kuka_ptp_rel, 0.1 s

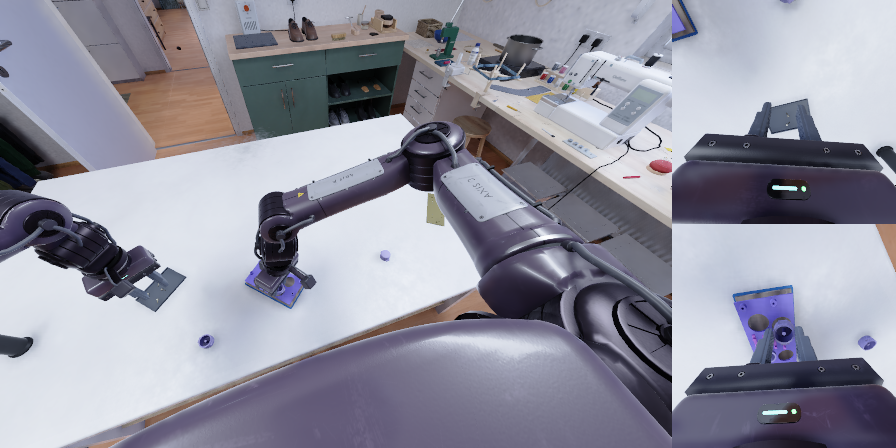R joints 85 14 -107 100 -60 -8 130, 392 54 56, 1 21 -98, -69 71 14, 30. L joints 92 64 -102 100 -79 -1 152, 461 339 113, 0 0 -100, -45 90 0, 36. Torso joints 713. Base. Camera 125 -22 655, 56 -20 -81, -33 -95 0

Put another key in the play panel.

R: PTP_REL {A1 -0.20, A2 -0.24, A3 -0.11, A4 -0.40, A5 -0.12, A6 -0.03, A7 0.15}
R: GRIP(26.0)
